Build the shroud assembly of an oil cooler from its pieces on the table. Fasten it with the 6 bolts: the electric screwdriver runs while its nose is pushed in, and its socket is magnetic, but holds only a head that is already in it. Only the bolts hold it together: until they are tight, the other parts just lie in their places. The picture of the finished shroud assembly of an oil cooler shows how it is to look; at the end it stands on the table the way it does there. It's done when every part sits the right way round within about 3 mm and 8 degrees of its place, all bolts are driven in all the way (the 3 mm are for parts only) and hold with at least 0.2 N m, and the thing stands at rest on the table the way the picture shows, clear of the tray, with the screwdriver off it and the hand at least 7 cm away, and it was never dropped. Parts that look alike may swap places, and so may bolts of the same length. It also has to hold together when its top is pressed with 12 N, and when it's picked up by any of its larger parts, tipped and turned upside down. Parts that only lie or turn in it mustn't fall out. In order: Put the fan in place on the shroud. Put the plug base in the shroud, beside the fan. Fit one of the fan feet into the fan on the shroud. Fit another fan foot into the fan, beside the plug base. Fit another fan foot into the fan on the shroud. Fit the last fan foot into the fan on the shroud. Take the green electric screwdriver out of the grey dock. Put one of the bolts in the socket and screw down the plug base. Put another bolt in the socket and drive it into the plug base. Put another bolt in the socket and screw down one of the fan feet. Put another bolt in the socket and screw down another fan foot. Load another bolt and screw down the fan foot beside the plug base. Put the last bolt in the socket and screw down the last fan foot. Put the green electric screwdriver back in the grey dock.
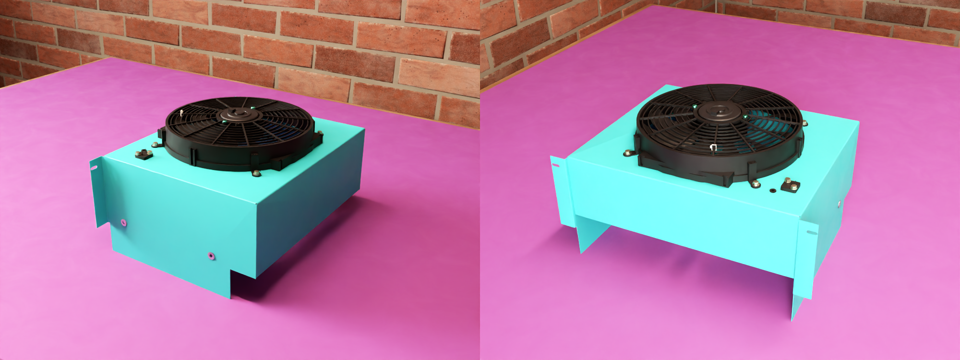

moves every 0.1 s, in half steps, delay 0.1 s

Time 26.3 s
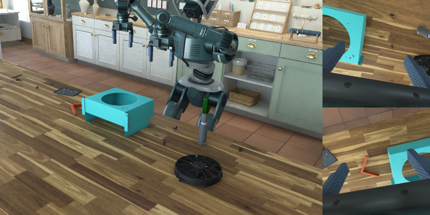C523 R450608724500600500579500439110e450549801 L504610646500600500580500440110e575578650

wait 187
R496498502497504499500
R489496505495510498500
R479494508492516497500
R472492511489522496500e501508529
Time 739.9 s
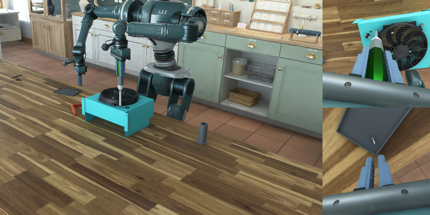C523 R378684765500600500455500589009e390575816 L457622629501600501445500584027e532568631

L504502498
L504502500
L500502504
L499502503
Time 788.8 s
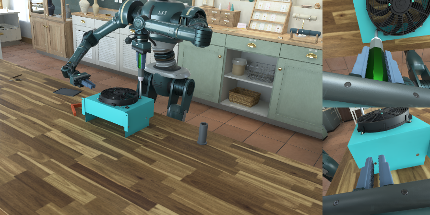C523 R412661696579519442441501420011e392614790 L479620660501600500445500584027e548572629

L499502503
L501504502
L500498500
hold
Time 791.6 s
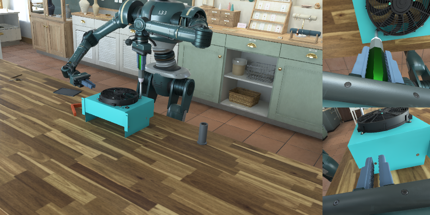C523 R412661696579519442441501420011e392614790 L480622660501600500445500584027e548573629

L497500499
L501498497
L502500499
hold
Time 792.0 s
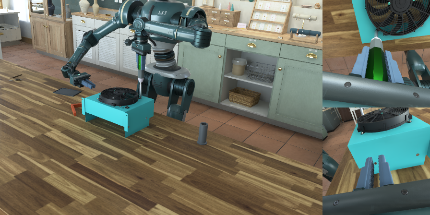C523 R412661696579519442441501420011e392614790 L479622660501600501445500584027e547573629

hold
hold
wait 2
Le495546503
hold
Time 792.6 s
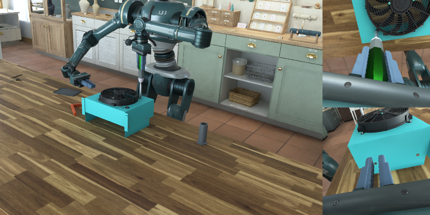C523 R412661696579519442441501420011e392614790 L479622660501600501445500584027e548573629

L500500500
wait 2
L500504500
L500506500
L500508500
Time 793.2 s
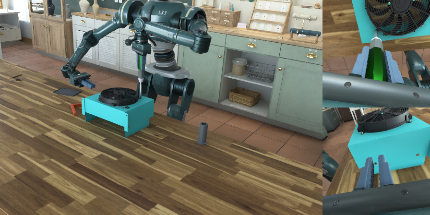C523 R412661696579519442441501420011e392614790 L479622660501600501445500584027e547579630

L500508500
L500510500
L500512500
hold
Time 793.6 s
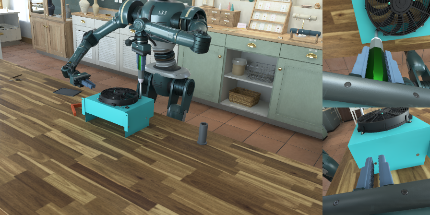C523 R412661696579519442441501420011e392614790 L479623660501600500445500584027e547579630

hold
L499510498
hold
hold
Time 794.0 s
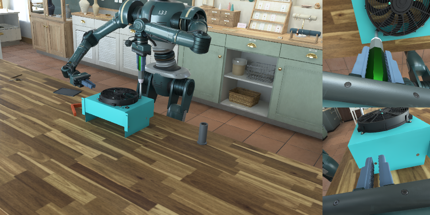C523 R412661696579519442441501420011e392614790 L479623660501600500445500584027e547579630

hold
hold
hold
L500510500
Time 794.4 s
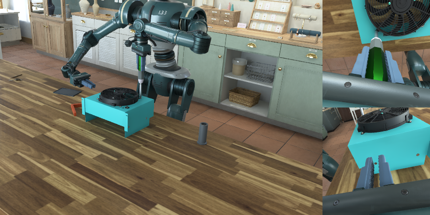C523 R412661696579519442441501420011e392614790 L479623660501600501445500584027e547579630

hold
hold
hold
hold
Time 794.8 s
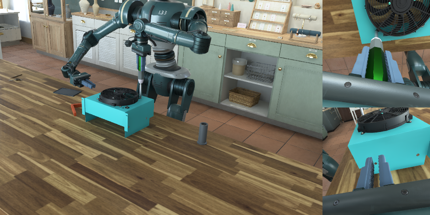C523 R412661696579519442441501420011e392614790 L479623660501600501445500584027e547579630

hold
L500510500
hold
hold
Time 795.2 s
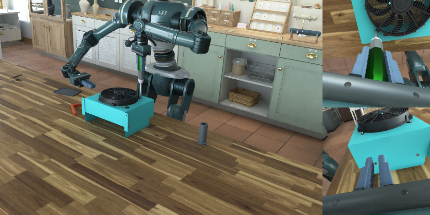C523 R412661696579519442441501420011e392614790 L479624660501600500445500584027e547579630

hold
L500510500
hold
hold
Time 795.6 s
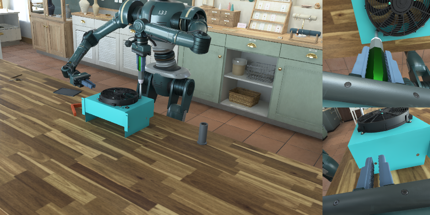C523 R412661696579519442441501420011e392614790 L479624660501600500445500584027e547579630

hold
hold
L500510500
hold
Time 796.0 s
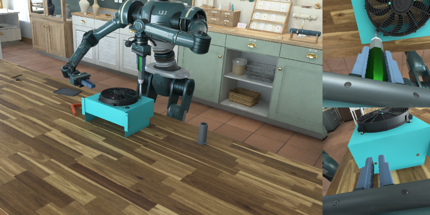C523 R412661696579519442441501420011e392614790 L479624660501600500445500584027e547579630

hold
hold
L500510500
hold
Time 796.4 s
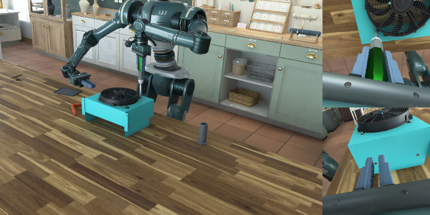C523 R412661696579519442441501420011e392614790 L479624660501600500445500584027e547580630

hold
hold
L499510498
hold
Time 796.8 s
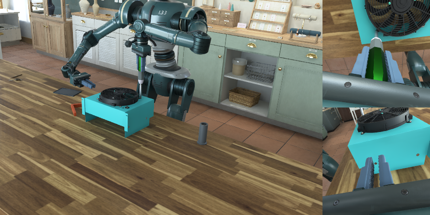C523 R412661696579519442441501420011e392614790 L479624660501600500445500584027e547580630

L500510500
hold
hold
hold
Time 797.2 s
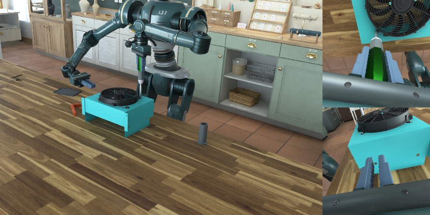C523 R412661696579519442441501420011e392614790 L479624660501600500445500583027e547580630

hold
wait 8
Le496570511
hold
hold
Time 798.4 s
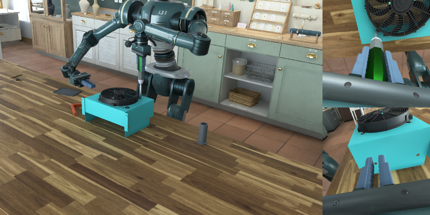C523 R412661696579519442441501420011e392614790 L479624660501600500446501584027e546585631

L500502500e504494500
L500486500e505474496
L500472500e503458492
L502456499e502448490
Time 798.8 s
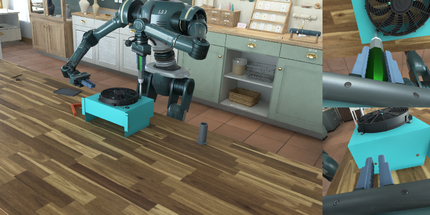C523 R412661696579519442441501420011e393613790 L479623660501600500445500584027e546585631

L501450502e501446493
L500456500e501448497
Re502498499 L500470500
L500486500e502482499
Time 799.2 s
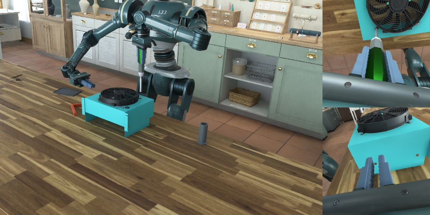C523 R412661696579519442441501420011e393613790 L479613660501600500445500584027e546574629

Re497504504
Le502494499
hold
hold
